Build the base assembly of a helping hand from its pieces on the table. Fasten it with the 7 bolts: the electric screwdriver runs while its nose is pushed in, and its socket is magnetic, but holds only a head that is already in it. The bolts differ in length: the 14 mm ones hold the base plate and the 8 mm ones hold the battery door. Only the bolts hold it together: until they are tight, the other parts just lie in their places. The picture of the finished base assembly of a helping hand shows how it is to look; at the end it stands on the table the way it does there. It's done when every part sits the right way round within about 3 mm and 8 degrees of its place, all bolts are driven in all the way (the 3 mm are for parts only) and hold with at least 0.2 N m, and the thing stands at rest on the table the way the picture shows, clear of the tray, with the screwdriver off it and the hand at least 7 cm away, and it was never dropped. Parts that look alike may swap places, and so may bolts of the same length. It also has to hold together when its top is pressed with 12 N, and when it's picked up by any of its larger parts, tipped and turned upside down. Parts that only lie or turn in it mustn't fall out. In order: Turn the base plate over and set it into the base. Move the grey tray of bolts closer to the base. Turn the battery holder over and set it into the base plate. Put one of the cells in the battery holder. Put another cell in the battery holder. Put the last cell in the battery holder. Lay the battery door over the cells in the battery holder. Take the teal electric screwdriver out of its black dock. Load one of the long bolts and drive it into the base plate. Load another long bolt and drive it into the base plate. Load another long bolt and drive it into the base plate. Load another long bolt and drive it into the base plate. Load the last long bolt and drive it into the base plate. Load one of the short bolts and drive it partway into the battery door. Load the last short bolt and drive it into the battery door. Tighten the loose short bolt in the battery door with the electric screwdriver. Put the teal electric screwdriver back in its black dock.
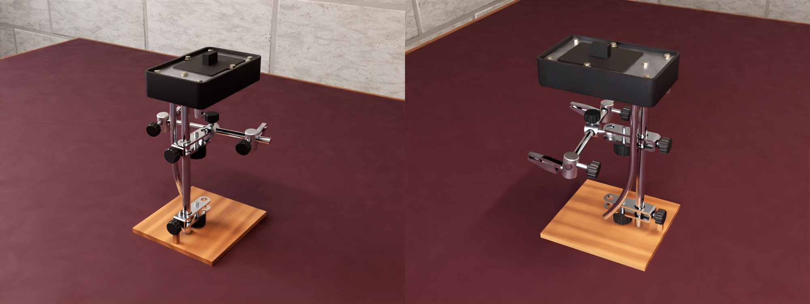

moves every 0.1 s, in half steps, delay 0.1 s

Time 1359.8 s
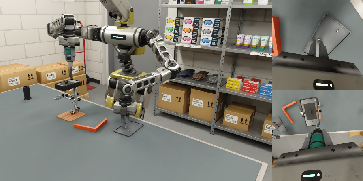C519 R409568571499600500412499547034e371531630 L488646523500600500597500478011e549575559

L500508500
L500500500
L500500500500500500503
L500500500500500500503
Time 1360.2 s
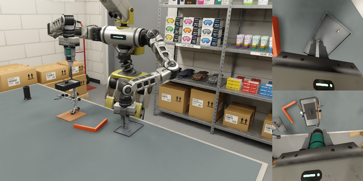C519 R409568571499600500412499547034e371531630 L488646523500600500597500478011e549576559

L500500500500500500503
L500500500500500500497
hold
hold
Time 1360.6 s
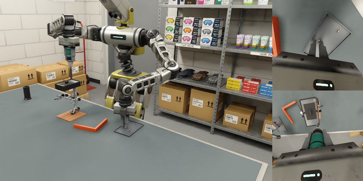C519 R409568571499600500412499547034e371531630 L488646523500600500597500478011e549576559

hold
L501500501500500500489
hold
hold
L501500499
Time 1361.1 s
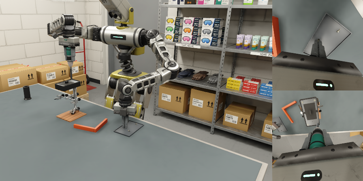C519 R409568571499600500412499547034e371531630 L488646523500600500597500478002e549576559

hold
hold
L500500500
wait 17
L500498500
R500494500e501490501 L500494500500498500500
R500490500 L496486504502494504500
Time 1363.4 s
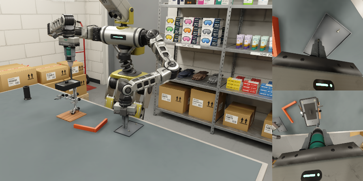C519 R409568571499600500412499547034e371531630 L488646523500600500597500478002e549575559

R503482500e503478503 L490478513504488510500
R511482500 L482474524510480518500
R525484497 L471470536519468529500
R544492495 L464468546526458536500
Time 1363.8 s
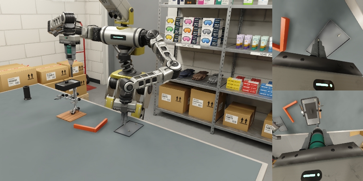C519 R410565571499600500412499547034e372527630 L486641527490599505599510490002e552575560

R566500492 L459466552532454539500
R580508491 L457466556535452539500
R587512490 L457464556540454539500
R590516490e547494457 L457462556545456537500
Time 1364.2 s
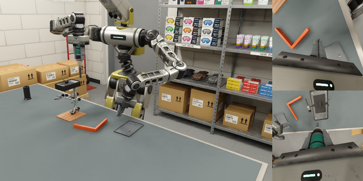C519 R425566569499600500412499547034e378526624 L477634538459589519589535528002e560576564

R592516488 L459462555549458536500
R590516490 L459462555552462533500
R589518488 L460462556556466531500
R579518490 L460460553559470531500
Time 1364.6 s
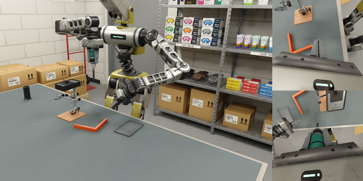C519 R444570567499600500412499547034e389526614 L468626549432566531566537566002e565579570

R563522492 L462460555560472530500
R544526495 L464460552559478529500
R524528498 L468464547554482524500
R510524498 L475472537544488520500
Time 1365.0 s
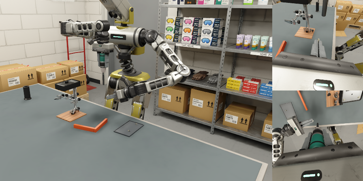C519 R456575565499600500412499547034e399528608 L460618561414534538545515588002e567585577

R503516500 L484480526531492514500
R500508500 L490488513519496510500
R500502500 L494494506
hold
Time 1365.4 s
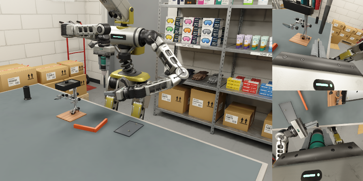C519 R457579565499600500412499547034e399530608 L457614565410518539540500592002e567590581

hold
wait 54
R501506501
R501514501
R500518503
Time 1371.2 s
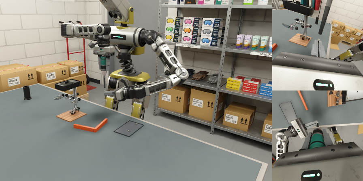C519 R457579565499600499412499547034e399530608 L457614565410518539540500592002e567590581

R500516503
R500512500
R500508500
R499504499
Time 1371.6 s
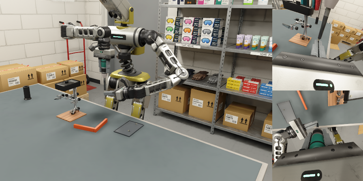C519 R457583566499600500412499547034e399532607 L457614565410518539540500592002e567590581

hold
R499500499 L500498500
R501500499
R504500501
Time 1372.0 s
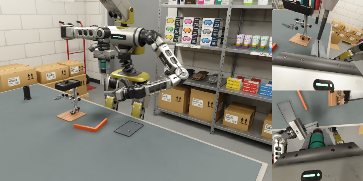C519 R457584565500600500412500547034e399532607 L457614565410518539540500592002e567590581

R504500504
R502500504
R499500504 L500498500
R497500503
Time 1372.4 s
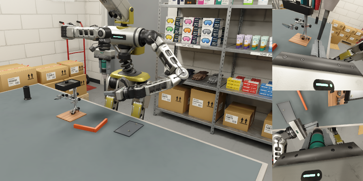C519 R458584566499600499412499547034e399532607 L457614566410518539540500592002e567590581

R496500502
hold
R499500499
R500502500
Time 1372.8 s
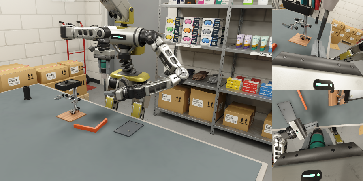C519 R457584566500600499412500547034e398532608 L457614566410518539540500592002e567590581

R501506501
R501510501
R500516500
R500514500 L500496500501500501500
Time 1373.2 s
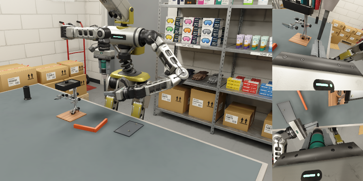C519 R457584566499600499412500547034e399533607 L457614566410519539540500592002e567590581

hold
L500494500504500507500
R499506501 L499494499505500513500
L497494500506500517500
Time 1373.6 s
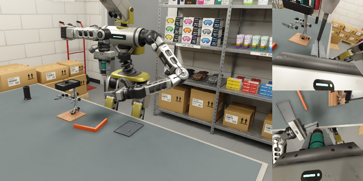C519 R457585565499600499412500547034e399533607 L457614565410517539540499592002e566590582

L497494500506500517500
L499496501509500517500
L499496501507498515500
L499496501505498513500
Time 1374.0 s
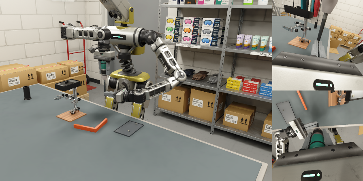C519 R457585566499600499412500547034e399533607 L457614565409506540540500592002e564594585

hold
R501502501
R500498500
R500494500
